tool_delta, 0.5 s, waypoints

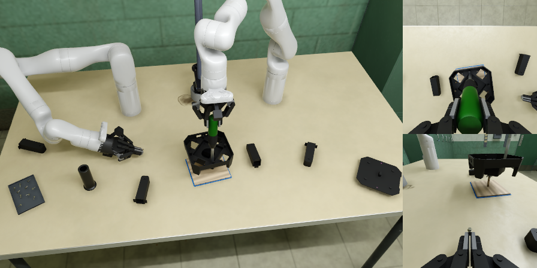R -261 1070 912, 88 47 10, 11 0 -99, 2. L 33 806 814, 1 100 0, -99 1 -12, 31. Camera 1121, 0 73 68, 100 1 0

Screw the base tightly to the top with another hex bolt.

R500500500500500500498 L501500504499499500469
